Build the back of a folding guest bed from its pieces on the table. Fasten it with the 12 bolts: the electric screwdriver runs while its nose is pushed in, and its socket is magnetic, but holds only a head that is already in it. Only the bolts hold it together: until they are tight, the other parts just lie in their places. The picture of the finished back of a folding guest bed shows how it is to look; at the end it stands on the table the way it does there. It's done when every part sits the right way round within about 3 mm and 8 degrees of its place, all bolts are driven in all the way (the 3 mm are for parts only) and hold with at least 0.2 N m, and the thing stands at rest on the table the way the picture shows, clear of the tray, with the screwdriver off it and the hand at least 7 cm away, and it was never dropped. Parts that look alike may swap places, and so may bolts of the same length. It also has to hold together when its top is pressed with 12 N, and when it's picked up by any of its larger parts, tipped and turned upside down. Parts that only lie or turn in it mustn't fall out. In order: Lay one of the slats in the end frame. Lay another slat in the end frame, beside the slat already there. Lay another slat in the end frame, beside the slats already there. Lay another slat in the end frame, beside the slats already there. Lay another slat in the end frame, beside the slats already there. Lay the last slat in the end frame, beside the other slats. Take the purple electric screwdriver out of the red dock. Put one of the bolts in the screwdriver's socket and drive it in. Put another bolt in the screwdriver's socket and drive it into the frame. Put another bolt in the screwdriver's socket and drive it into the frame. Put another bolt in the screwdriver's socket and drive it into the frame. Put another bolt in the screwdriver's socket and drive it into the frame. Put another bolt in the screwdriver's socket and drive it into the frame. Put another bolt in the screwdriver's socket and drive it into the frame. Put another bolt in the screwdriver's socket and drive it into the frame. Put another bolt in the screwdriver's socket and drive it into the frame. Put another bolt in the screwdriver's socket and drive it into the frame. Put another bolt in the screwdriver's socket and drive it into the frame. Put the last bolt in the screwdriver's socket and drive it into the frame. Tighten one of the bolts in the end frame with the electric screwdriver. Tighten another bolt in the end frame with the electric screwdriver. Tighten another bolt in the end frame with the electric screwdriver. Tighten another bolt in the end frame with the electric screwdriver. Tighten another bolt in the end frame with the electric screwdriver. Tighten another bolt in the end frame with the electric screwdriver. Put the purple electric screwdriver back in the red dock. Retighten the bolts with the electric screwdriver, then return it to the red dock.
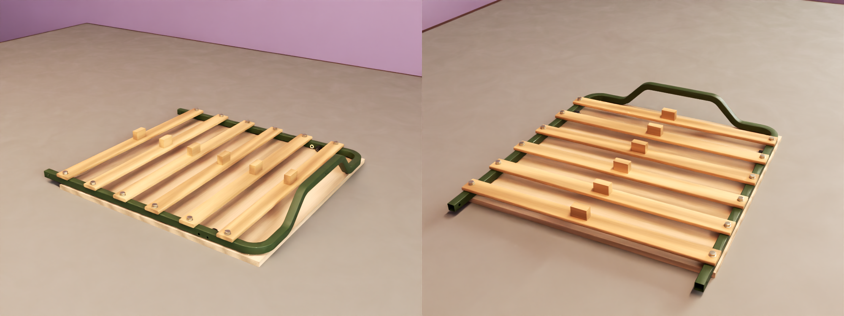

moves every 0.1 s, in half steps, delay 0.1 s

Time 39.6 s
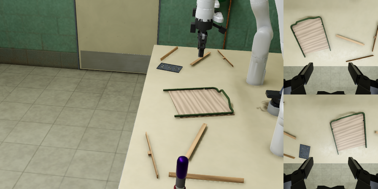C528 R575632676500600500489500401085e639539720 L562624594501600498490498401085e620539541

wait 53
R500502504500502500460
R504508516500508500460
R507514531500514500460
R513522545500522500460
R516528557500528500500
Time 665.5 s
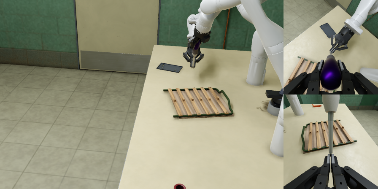C528 R571684694492556417401501510002e626579778 L569643673494579560582470548036e598550556

L500498500498468486500
L500498500498468486500
L500498500498470486500
L500498500498470486500
L500498500498468486500
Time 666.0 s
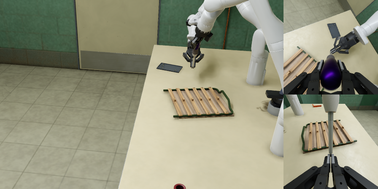C528 R571684694492556417401501510002e626579779 L569643673488581557563462567036e605547561

L500498500498468486500
L500498500498470486500
L498500500498470486500
L500500500498470486500
L500498500498470486500
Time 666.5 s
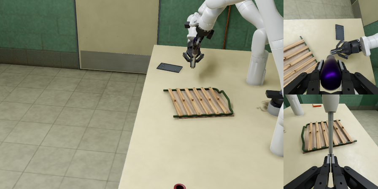C528 R571685694492556417401501510002e626579779 L569643673484584551533456583036e611546566

L500498500498470486500
L500500500498470486500
L500498500498470486500
L500500500498468486500
L500498500498468486500
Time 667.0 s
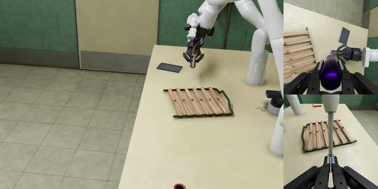C528 R571684694492556417401501510002e626579779 L568643672482587545501454589036e615546571

L498498502499478490500
L498500500499490494500
hold
hold
hold
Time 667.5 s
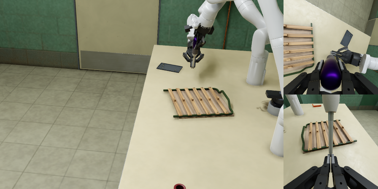C528 R571685694492556417401501510002e626579779 L568643673482589542486456589036e616547574

hold
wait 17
R500500500500500500509
hold
hold
hold
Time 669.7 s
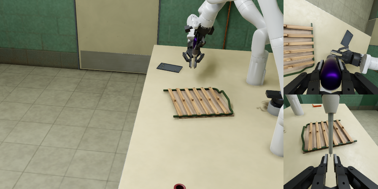C528 R571684693492556417401501510015e625579778 L568644672482589541486456589036e616547574

hold
hold
hold
hold
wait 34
R501496508 L500488496
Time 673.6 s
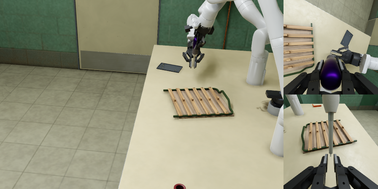C528 R571685694492556417401501510015e626579779 L568644673482589542486456589036e616547574

R502490520500500502503 L499476490
R497486532504496504500 L494470485498500502500
R492484539506490503500 L492480483492500501500
R484492540511484507494 L486500485482500502500
R476502535517476510500 L483518492474500503500
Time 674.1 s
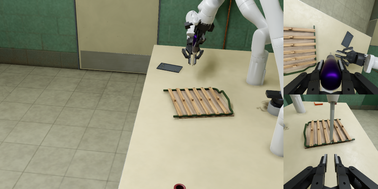C528 R570682701494558419400499506018e628576778 L567639669481591538487460590036e617546573

R471510529519472512500 L481534492468500503500
R469512530519472512500 L479538492464500504500
R467514530519472512500 L481538492466500504500
R467510528521472512500 L483540494468500503500
R467512530522472514500e462492464 L487544493476500505500
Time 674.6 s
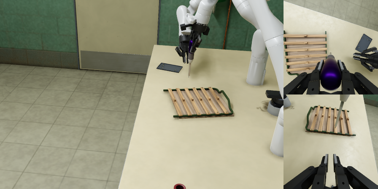C528 R562684709506572430403488480013e619575772 L562648667479597510488488598036e613555589

R467512530522472514500 L493546495484500504500
R469512528521472512500 L496542496492500501500
R467510530521472512500 L498532500
R469510530519472512500 L500520500498500500500
R469512531520472514500
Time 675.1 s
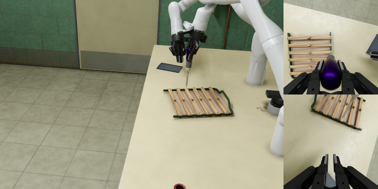C528 R554688718512584448413484453013e610575764 L561658666478597499488498599036e611563599

R469514530522472514500
R467514530522472514500
R467512530521472512500
R467512534521474512500
R467512530520474514500
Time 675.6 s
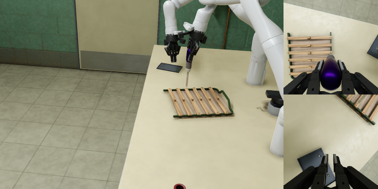C528 R546691727513594468431485430013e604575757 L561659666477597499488498599036e611563600

R469510533522472514500
R467508532522472514500
R465508530522474514500
R467510532522474514500
R467510530520472514500
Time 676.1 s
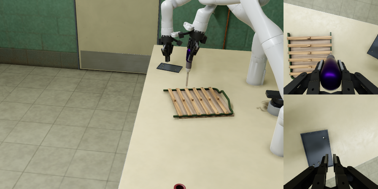C528 R538694735507599486450492414013e600574752 L561659666477597499488498599036e611563600

R475518527517476510500
R482528520513484507500
R489534507509490505500
R496530502
R500520498
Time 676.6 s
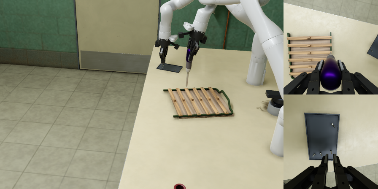C528 R532701741500600501468501405013e597575749 L561659666477597499488498599036e611563600

hold
hold
hold
hold
hold
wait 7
